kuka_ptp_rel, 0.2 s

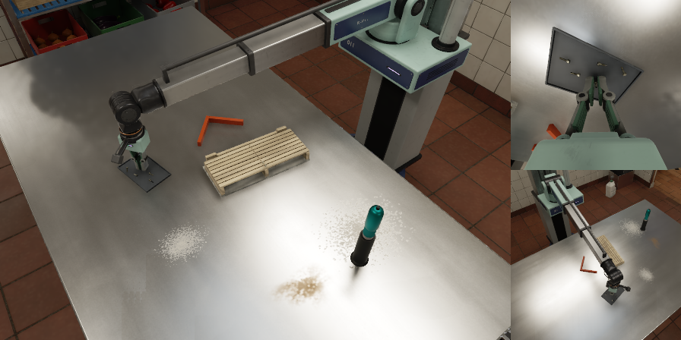R joints 6 85 242 242 0 -85 135, 986 -93 26, 0 -1 -100, 63 -77 1, 6. Torso joints 605. Base. Camera 1202 821 987, -38 -54 -75, -82 58 0

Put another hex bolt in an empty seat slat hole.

PTP_REL {A1 0.07, A2 -0.19, A3 0.1, A4 0.0, A5 0.05, A6 0.20, A7 -0.39}
GRIP(21.5)
